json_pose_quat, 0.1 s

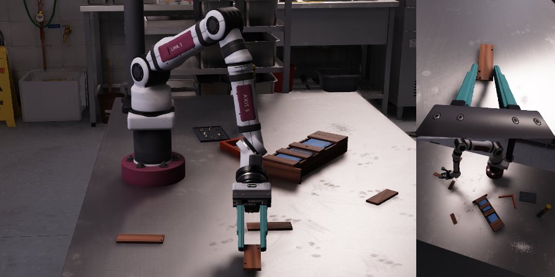R 206 -469 25, -9 -82 -57, -99 12 -1, 32. Camera 49 -1636 621, 6 95 -30, 100 -6 -1
{"arm": {"position": [0.206, -0.469, 0.025], "rotation": [0.343, 0.584, -0.666, 0.312], "gripper": 0.032}}

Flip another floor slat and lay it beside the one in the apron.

{"arm": {"position": [0.217, -0.457, 0.056], "rotation": [0.331, 0.512, -0.714, 0.345], "gripper": 0.030}}
